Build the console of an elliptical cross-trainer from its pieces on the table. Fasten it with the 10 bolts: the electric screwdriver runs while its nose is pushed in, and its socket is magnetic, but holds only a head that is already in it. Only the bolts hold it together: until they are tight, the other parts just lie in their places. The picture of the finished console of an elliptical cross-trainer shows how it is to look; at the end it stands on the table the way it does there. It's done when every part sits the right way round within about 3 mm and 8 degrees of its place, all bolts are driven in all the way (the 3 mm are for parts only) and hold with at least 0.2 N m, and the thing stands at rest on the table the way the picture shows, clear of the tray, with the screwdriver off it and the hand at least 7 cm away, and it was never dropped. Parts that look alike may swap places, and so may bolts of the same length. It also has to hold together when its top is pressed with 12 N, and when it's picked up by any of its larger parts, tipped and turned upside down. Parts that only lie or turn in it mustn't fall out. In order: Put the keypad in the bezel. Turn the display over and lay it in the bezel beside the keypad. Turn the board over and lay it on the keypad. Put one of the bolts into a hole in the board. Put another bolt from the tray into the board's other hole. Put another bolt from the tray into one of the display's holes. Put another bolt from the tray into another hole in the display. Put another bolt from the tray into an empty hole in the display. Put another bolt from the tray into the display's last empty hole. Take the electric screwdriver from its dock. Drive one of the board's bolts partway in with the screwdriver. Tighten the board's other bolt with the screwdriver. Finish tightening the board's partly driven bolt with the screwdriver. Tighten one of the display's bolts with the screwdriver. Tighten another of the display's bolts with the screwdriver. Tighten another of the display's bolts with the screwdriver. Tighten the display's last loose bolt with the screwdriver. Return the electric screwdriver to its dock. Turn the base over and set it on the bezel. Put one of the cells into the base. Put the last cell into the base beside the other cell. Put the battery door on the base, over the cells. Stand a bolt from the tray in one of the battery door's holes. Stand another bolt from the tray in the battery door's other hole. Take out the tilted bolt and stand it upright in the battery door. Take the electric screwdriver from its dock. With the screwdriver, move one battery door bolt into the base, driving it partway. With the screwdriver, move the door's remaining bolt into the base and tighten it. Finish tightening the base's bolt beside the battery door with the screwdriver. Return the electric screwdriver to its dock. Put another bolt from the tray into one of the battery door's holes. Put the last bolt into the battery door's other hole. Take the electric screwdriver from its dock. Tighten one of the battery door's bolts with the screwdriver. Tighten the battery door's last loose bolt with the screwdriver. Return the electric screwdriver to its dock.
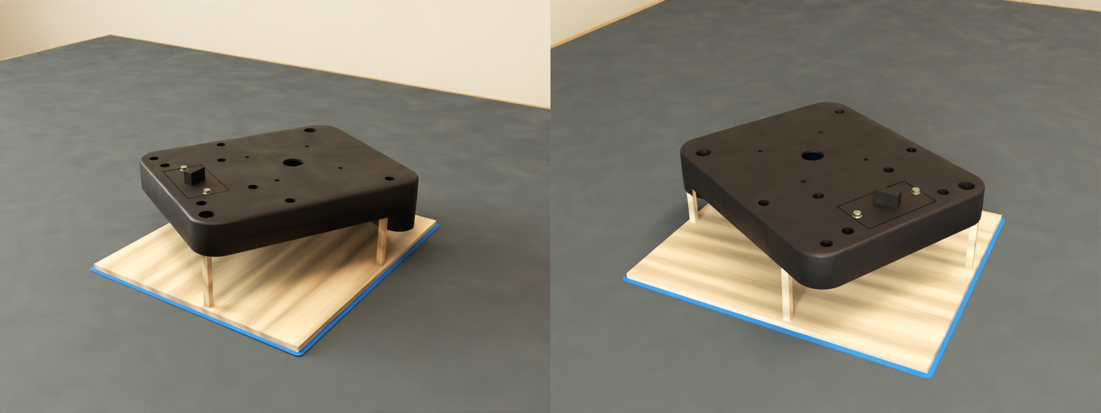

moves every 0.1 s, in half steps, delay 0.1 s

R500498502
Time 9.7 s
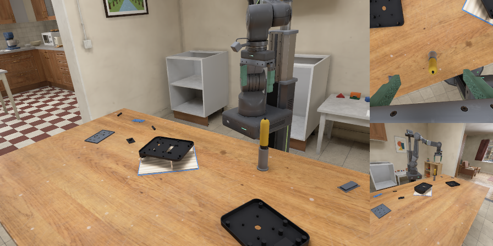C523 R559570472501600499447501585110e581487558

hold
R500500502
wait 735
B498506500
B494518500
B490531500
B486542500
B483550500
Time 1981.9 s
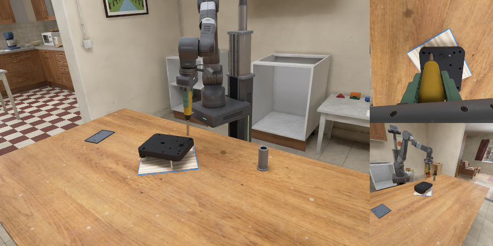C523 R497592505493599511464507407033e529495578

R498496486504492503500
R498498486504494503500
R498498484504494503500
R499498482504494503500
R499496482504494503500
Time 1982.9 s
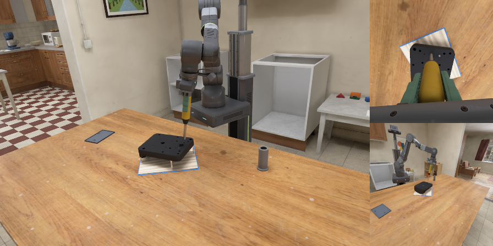C523 R495593494486598517475513404033e529502566

R500498484504494503500
R500498484504496503500
R498498486504496503500
R496498487504494503500
R496496487504494503500
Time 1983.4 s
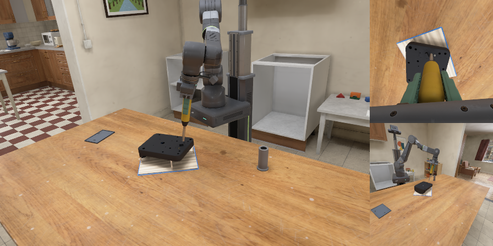C523 R495593489483597520480517404033e529506561

R498496488504496503500
R499498492
R500498498502498500500
hold
hold
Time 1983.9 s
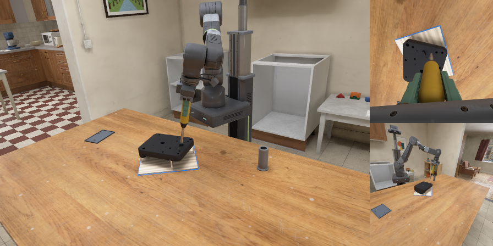C523 R494593485481596523483519403033e529508557

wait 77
R495502503
R487510506
R485518508
R490522511
R495520509
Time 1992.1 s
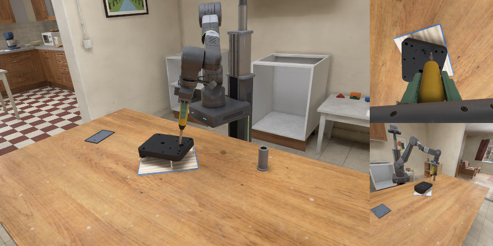C523 R492596486481596523483519403033e528509556

R495512505
R497506504
hold
hold
hold
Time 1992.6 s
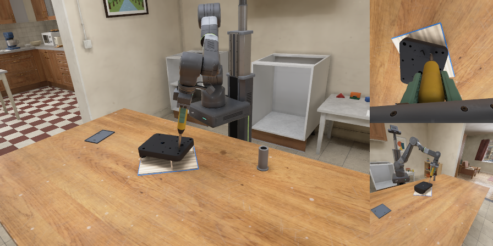C523 R491600487481596523483519403033e527510556

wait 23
R501496504
R503498505
R503498505
hold
hold
hold
hold
hold
hold
hold
hold
hold
hold
hold
hold
hold
hold
R499500504
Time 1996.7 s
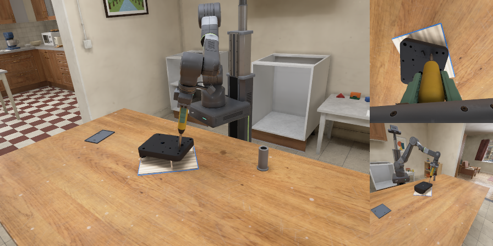C523 R491601487481596523483519403033e528509556

R499504506
R499504506
hold
hold
hold
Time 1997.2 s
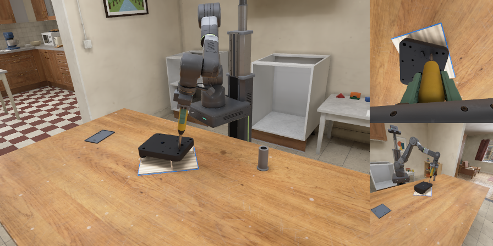C523 R491602488481596522483519403033e528510556

hold
hold
hold
hold
hold
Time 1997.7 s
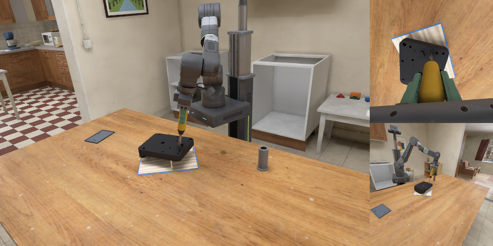C523 R491602488481596523483519403033e528510556

hold
hold
hold
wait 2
R504490501
R506478501
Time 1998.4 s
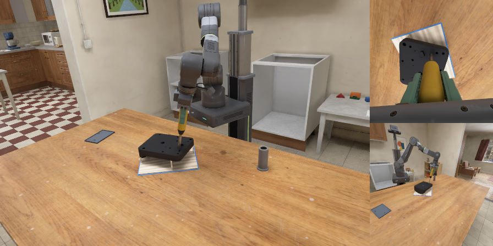C523 R491602488481596523483519403033e528510556

R499468508493500495500
R487464518484500487500
R477462529480500483500
R477462531478500483500
R482472528482500485500
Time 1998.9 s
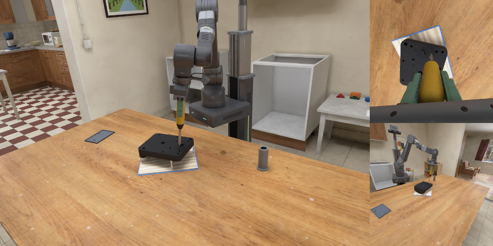C523 R489595491489599513484511402033e525503564

R488482523487500490500
R496490516491500493500
R500494514493500495500
R500496510
R501496506500500498500
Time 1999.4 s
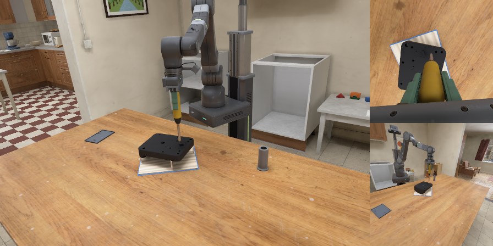C523 R486591496499600500485500401033e523498574

hold
hold
hold
hold
hold
hold
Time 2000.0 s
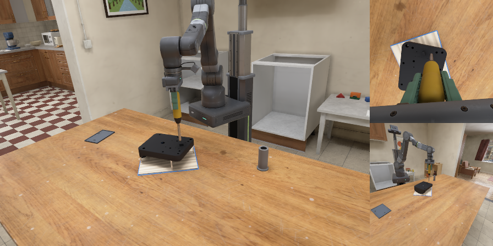C523 R486591496500600500485500401033e522498574

hold
hold
hold
hold
hold
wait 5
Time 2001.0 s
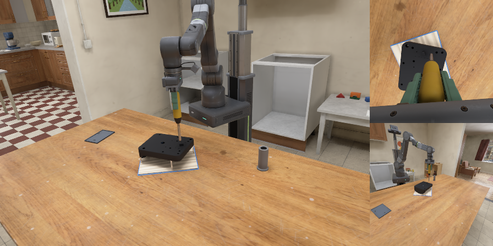C523 R486591496500600500485501401033e522498574

hold
hold
hold
hold
hold
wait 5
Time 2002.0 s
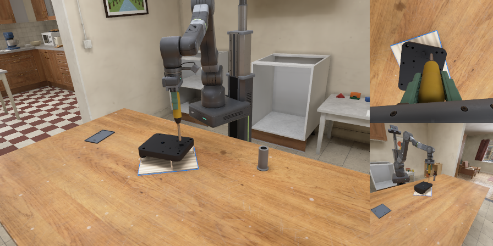C523 R486591496500600500485501401033e522498574

hold
hold
hold
hold
hold
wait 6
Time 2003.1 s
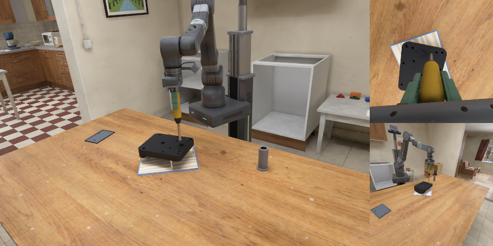C523 R486591496500600500485501401033e522498574

hold
hold
hold
hold
hold
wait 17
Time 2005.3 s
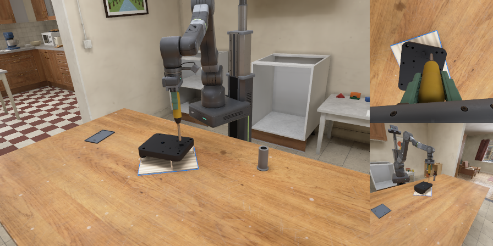C523 R486591496500600500485501401033e522498574

hold
hold
hold
hold
hold
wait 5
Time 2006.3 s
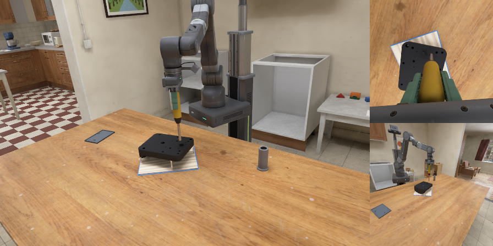C523 R486591496500600500485501401033e522498574

hold
hold
hold
hold
hold
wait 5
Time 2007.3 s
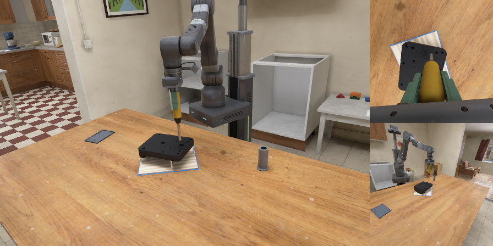C523 R486591496500600500485501401033e522498574

hold
hold
hold
hold
hold
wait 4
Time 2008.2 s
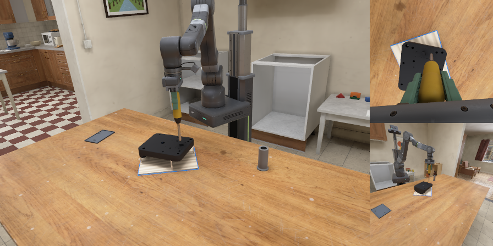C523 R486591496500600500485501401033e522498574

hold
hold
hold
hold
hold
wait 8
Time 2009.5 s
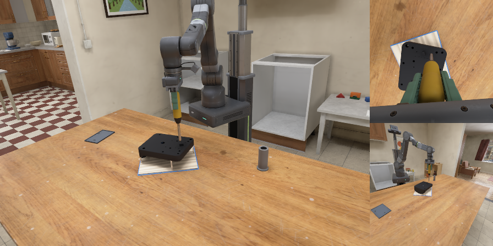C523 R486591496500600500485501401033e522498574

hold
hold
hold
hold
hold
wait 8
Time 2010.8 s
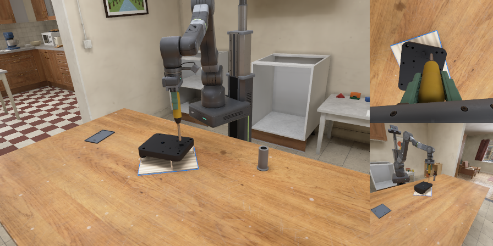C523 R486591496500600500485501401033e522498574

hold
hold
hold
hold
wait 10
R491496505
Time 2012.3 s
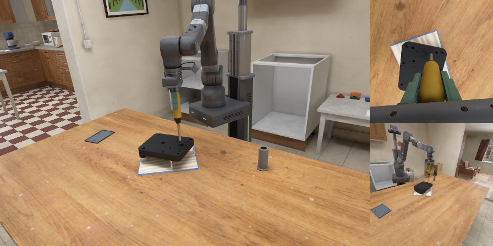C523 R486591496500600500485501401033e522498574

R468496511
R441496515
R414496517
R400498517
R398498519
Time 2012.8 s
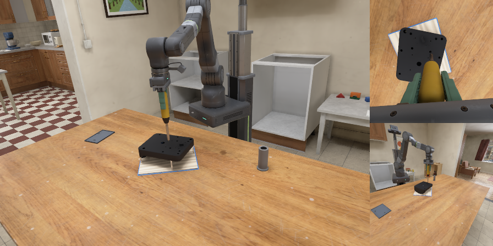C523 R470591499501600500485500401033e517499573

R404496518
R414498517
R431500518
R451502515
R469504507
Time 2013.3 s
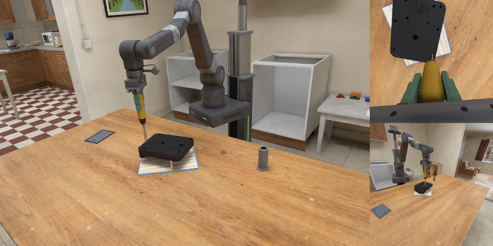C523 R447592503501600500485500401033e505504570

R485508504
R498506502
R502500502
hold
hold
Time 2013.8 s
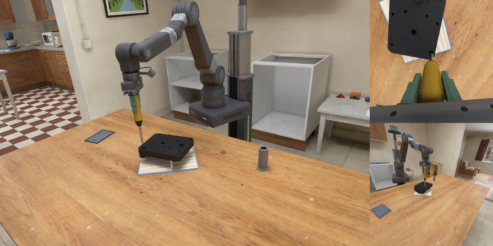C523 R444594503500600500485500401033e502506569

hold
hold
hold
hold
hold
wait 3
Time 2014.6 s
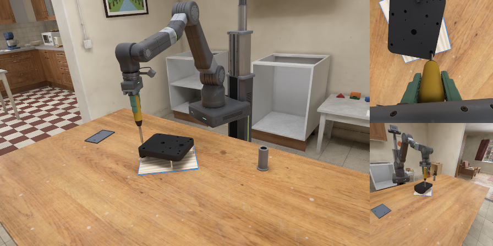C523 R444594503500600500485500401033e502506569

hold
hold
hold
hold
hold
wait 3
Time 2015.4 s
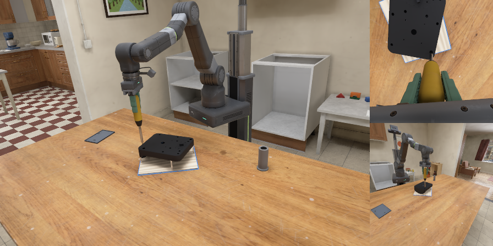C523 R444594503500600500485500401033e502506569

hold
hold
hold
hold
hold
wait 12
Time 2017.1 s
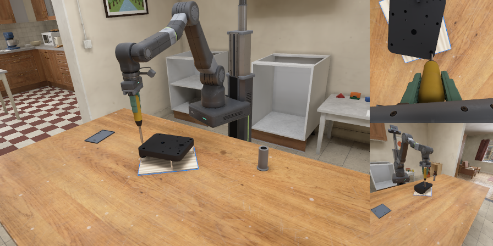C523 R444594503500600500485500401033e502506569

hold
hold
hold
hold
hold
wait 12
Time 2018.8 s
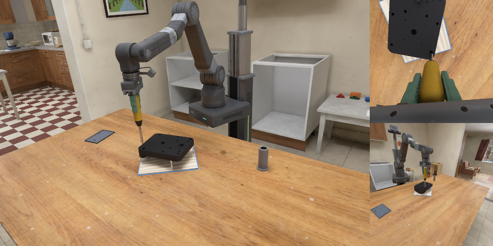C523 R444594503500600500485500401033e502506569

hold
hold
hold
hold
hold
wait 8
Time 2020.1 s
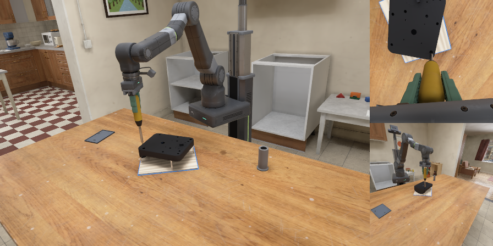C523 R444594503500600500485500401033e502506569

hold
hold
hold
hold
hold
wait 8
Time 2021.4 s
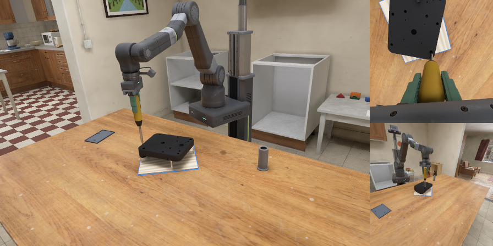C523 R444594503500600500485500401033e502506569

hold
hold
hold
hold
hold
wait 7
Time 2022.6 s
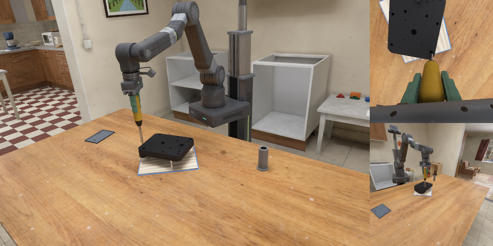C523 R444594503500600500485500401033e502506569

hold
hold
hold
hold
hold
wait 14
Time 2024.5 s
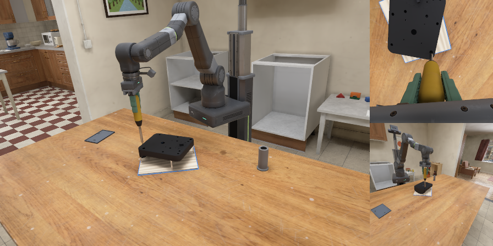C523 R444594503500600500485500401033e502506569

hold
hold
hold
hold
hold
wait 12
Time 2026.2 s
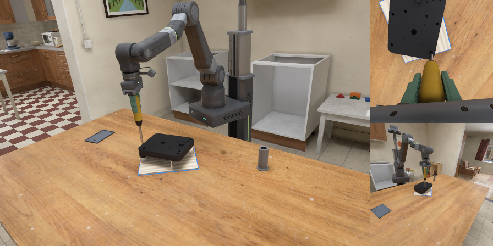C523 R444594503500600500485500401033e502506569

hold
hold
hold
hold
hold
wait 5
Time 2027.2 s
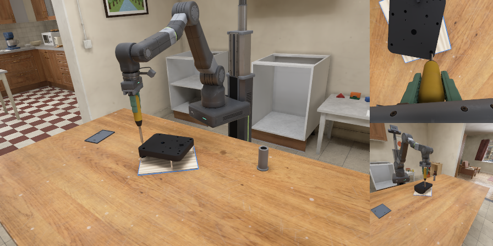C523 R444594503500600500485500401033e502506569

hold
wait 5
R502500502
R501510504
R501518504
R501520504
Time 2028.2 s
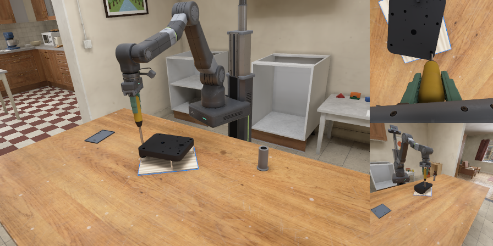C523 R444595503500600500485500401033e502506569

R503520505
R503516505
R502510502
R502502502
hold
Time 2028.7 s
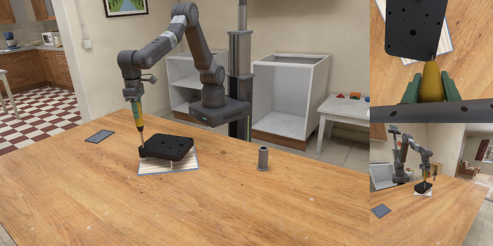C523 R444601503500600500485500401033e501507568

hold
hold
hold
hold
hold
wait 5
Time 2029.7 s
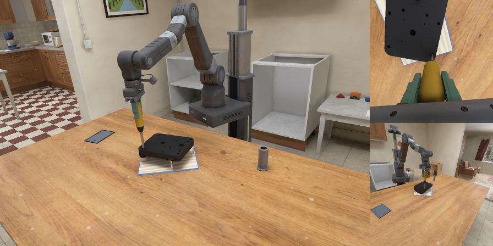C523 R444601503500600500485500401033e501507568

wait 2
R500498502
hold
R502498502
R504496503
R503496505
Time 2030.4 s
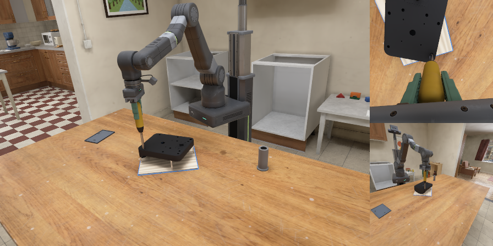C523 R444601503500600500485500401033e501507567

hold
hold
hold
R500496502
R500498502
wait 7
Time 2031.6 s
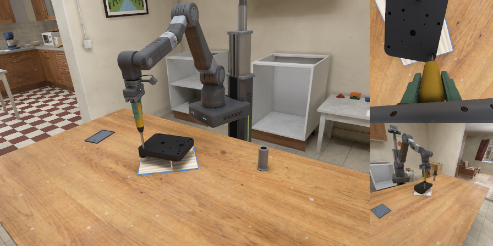C523 R444601503500600500485500401033e501507567

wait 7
R502496500
hold
R502494502
R499494504498500500500
hold
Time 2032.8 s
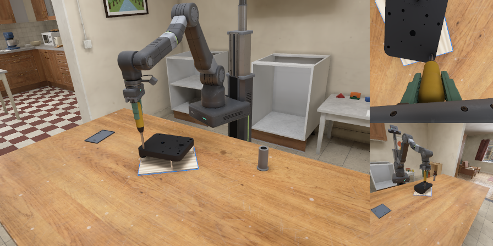C523 R445601503500600500485500401033e502507567

R498496502
R500498500
R504498501
hold
R503496505
